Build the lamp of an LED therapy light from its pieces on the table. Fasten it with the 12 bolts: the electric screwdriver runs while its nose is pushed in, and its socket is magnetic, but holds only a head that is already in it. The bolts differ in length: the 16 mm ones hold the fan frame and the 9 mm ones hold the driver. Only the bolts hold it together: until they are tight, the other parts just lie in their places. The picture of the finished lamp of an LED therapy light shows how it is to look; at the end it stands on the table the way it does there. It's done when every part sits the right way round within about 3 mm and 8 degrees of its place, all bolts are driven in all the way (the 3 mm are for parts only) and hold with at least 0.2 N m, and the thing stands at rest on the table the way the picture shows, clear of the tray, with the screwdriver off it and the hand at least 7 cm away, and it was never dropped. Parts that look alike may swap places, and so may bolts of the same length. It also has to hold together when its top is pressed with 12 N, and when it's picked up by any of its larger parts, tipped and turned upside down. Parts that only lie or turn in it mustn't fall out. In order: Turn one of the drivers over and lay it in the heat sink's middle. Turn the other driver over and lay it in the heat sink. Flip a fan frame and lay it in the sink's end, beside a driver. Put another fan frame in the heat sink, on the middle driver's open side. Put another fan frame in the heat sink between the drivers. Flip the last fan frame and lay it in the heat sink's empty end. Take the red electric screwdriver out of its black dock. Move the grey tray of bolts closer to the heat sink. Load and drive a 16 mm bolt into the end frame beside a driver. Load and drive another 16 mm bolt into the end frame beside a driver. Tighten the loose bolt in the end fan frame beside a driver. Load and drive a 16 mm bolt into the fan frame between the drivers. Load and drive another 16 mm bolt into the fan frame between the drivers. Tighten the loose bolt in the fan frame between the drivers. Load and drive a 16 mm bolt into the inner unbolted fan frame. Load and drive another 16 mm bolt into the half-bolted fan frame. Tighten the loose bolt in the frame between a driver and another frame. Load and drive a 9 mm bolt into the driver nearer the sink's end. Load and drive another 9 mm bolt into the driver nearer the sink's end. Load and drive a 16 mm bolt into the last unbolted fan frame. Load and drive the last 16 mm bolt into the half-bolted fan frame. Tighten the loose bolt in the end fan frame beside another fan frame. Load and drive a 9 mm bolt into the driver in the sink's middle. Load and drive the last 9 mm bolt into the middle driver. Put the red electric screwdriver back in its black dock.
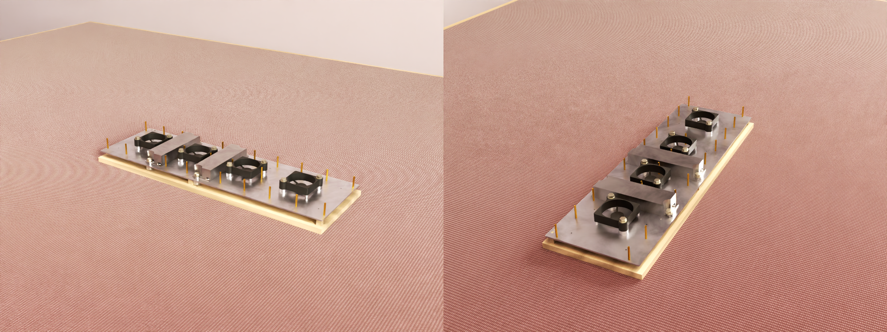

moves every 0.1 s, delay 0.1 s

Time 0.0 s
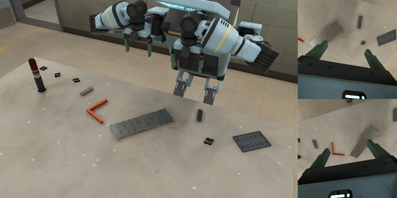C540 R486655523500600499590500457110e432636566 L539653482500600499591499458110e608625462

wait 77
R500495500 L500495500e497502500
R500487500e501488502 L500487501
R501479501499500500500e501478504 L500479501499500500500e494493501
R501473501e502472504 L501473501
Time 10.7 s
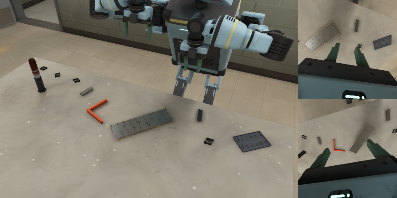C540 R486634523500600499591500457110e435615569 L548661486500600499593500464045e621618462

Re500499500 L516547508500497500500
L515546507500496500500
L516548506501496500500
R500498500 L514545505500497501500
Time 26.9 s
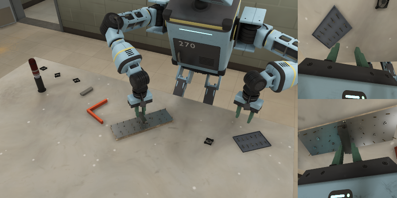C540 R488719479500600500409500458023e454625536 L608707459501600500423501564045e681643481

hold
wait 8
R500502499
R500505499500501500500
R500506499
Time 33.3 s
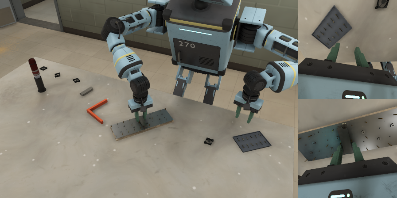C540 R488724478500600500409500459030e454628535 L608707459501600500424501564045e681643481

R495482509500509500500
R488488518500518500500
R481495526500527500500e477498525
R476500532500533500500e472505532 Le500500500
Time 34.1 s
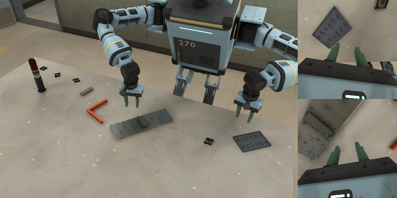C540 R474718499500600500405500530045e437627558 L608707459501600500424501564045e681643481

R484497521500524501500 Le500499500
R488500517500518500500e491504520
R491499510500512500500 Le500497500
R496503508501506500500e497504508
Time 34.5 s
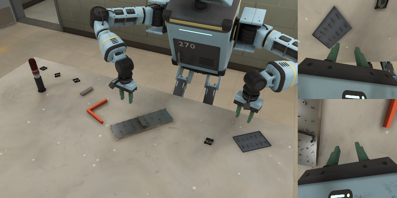C540 R467718508500600500420500560045e433628568 L608708459501600500424501564045e681644481

R498498500
hold
R500500500500500500500
hold
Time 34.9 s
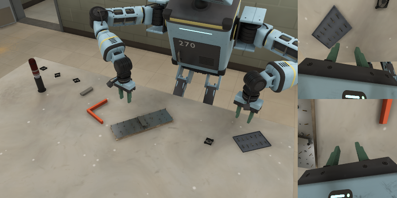C540 R466718509499600500422500562045e432629569 L608707459501600500424501564045e681642481

hold
B500499500
B500496500
B500492500
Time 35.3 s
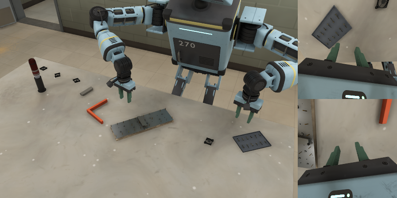C540 R466718509499600500422500562045e432629569 L608707459501600500424501564045e680642482

B500488500
R499500500 B500483500
B500479500
B500476500
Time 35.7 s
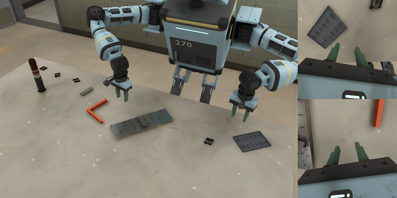C540 R460718512499600500422500562045e425629572 L602707462501600500424501564045e674642485

B500473500
B500470500
B500467500
B500465499
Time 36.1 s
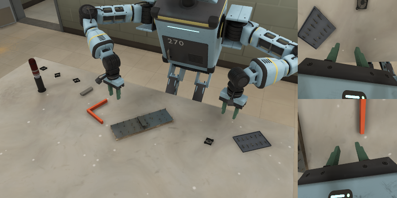C540 R448718517499600500422500562045e414629577 L590707467501600500424501564045e662642490

B500464499
B500463500
B500463500
B500462500
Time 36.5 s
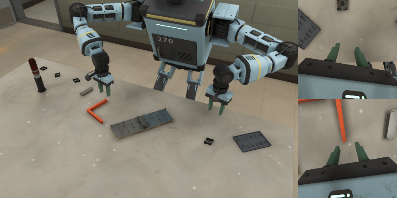C540 R433718524499600500422500562045e399629584 L575707474501600500424501565045e648642497

B500462500
B500463500
B500465500
B500467500
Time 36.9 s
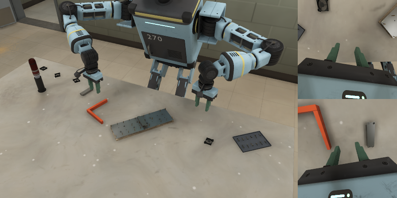C540 R419718531499600500422500562045e385629591 L560707481501600500424501565045e633642503

B500469500
B500472500
B500475500
B500478500
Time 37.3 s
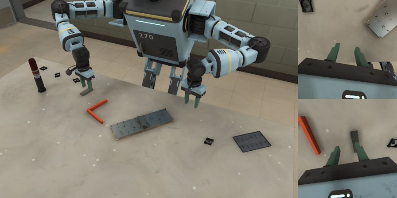C540 R407718536499600500422500562045e373629596 L549707486501600500424501565045e622642509

B500482499
B500486499
B500490500
B500494501
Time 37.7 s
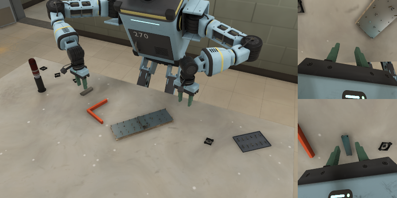C540 R401718539499600500422500562045e367629599 L543707489501600500424501565045e616642511

hold
hold
hold
hold
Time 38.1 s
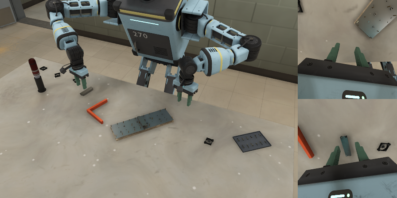C540 R401718539499600500422500562045e367629599 L543707489501600500424501565045e615642512

hold
hold
hold
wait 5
R502500498
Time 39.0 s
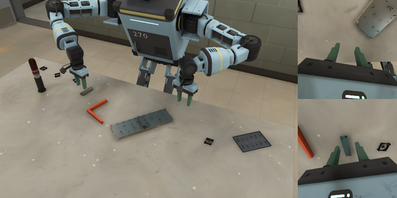C540 R401718539499600500422500562045e367629599 L543707489501600500424501565045e615642512

R505500496
R506501496
R505501497
R503500498
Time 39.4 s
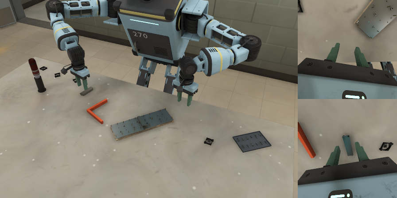C540 R403718538499600500422500562045e368629597 L543707489501600500424501565045e615642512

hold
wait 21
R499504500
R498510501
R498516501
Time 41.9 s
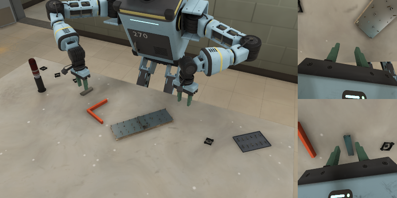C540 R403719538499600500422500562045e368630597 L543707489501600500424501565045e615642512

R498518501
R498516501
R499514501
R500511500
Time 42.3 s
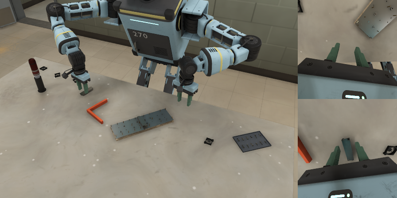C540 R402726538499600500422500562045e368633595 L543707489501600500424501565045e615642512

R500508500
R500504500
hold
hold
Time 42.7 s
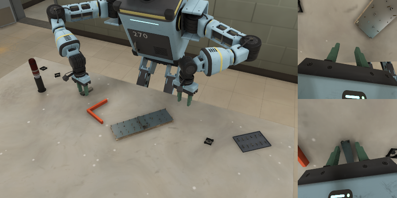C540 R402729538499600500422500562045e368635595 L543707489501600500424501565045e615642512

R500500500500500500460
R500500500501500500460
R500500500501500500461
hold
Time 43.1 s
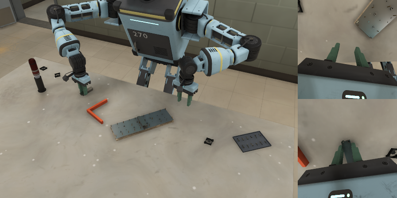C540 R402729538499600501422499562023e368635595 L543707489501600500424501565045e615642512

hold
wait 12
R500498500 L498500500501499501496
R500490500 L492498502502497505500
R500480499e498488505 L483496505505495510500
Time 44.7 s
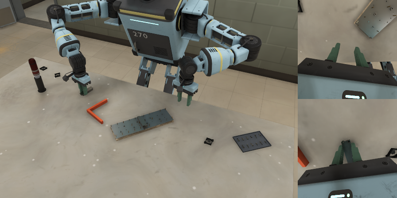C540 R402729538499600501422499562023e368634595 L542707489500600501423499564041e615642512

R500472499 L473494508509491516500
R505470497498501496500 L465492511512488520500
R518474490494502487500 L460490511514487523500
R531479484491504479500e496502513 L458489512516487524500
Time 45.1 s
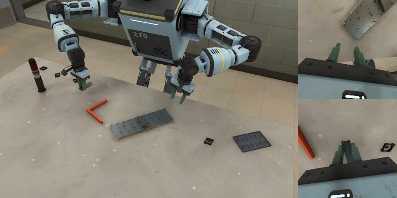C540 R404717537504600498423505563023e367630600 L529704493474596513418471550041e616644512

R538483480490505474500 L457489512518487523500
R540485478489505471500 L457488512519488523500
R541488478489505470500 L458490513520489522500
R541485476489505470500 L459487512521490522500
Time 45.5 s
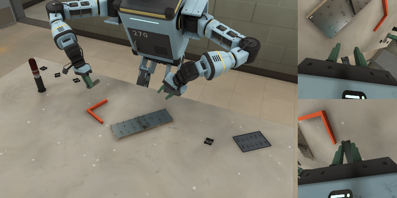C540 R421710528541589482436542564023e365636603 L511699499441575529428434522041e614647511

R541485477490505470500 L460487511522491522500
R540485478490504470500 L461486510523492522500
R540483479490504469500 L461486511524493521500
R539482480491504469500 L461486512523495520500
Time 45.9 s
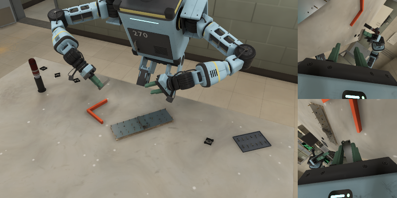C540 R438703519573560467466573559023e367650603 L493693504418540540452413488041e608658510

R538481481491503469500 L463486512522497519500e478537498
R536482481492502471500e518551493 L466488511520498516500
R530485483493502475500 L469492511514499511500
R523486486494501479500 L473494511507499506500
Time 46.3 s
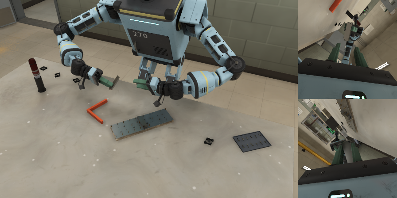C540 R454695510589520459503587550023e374670601 L478688509410505543475413459041e598673509

R516492492496501485500 L480498509503499503500
R510495496498501491500 L487499506
R505498498499500496500 L494500503
hold
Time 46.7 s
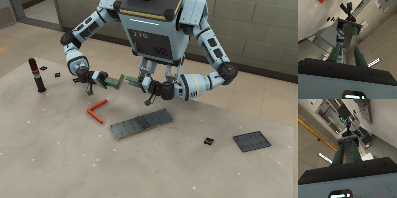C540 R461692507591500458521587545023e380679600 L470687512409500543479413455041e593676509

L500500500
hold
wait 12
L496500502
L491501504499499499500
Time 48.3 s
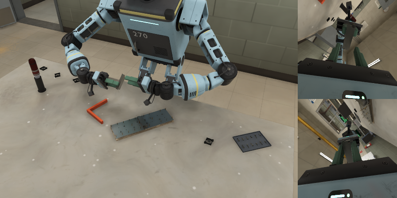C540 R461692507591500458521587545023e380679600 L469687513409500542479413455041e593676509

L489501505
L489501505
L491501505
L493501503
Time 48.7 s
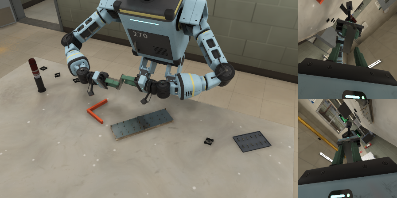C540 R461692507591500458521587545023e380679600 L464687515409501542478413455041e590677507

L496500501
hold
hold
L500500500500500500460
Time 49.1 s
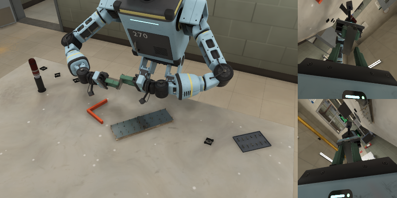C540 R461692507591500458521587545023e380679600 L463687515409501542478413455041e589677507

hold
hold
hold
hold
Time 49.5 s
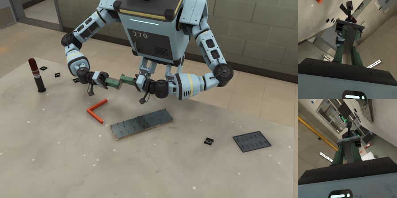C540 R461692507591500458521587545023e380679600 L463687515409501542478413455023e589677507

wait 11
R500500500500500500522
hold
hold
hold
R497500502 L504500499500500499500
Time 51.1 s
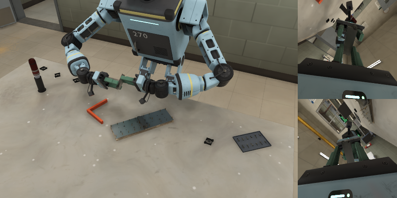C540 R461692507591500458521587545045e380679600 L463687515409501542478413455023e589677507

R489500505 L511501495
R482501508500500501500 L516504491498500494500
R477502511501500504500 L519512489496500483500
R474504515501500510500 L521517487495499475500
